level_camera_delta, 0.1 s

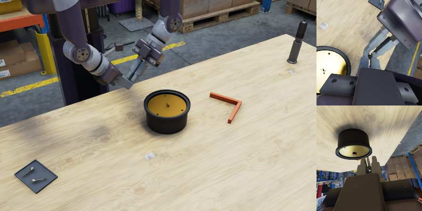R -107 586 871, 56 74 36, -53 -1 85, 16. L -86 566 880, -57 75 -35, -77 -33 54, 9. Base. Camera 1517, 0 62 79, 100 0 0

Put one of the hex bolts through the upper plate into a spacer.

R497498498 L501498501500500500491 B500500500
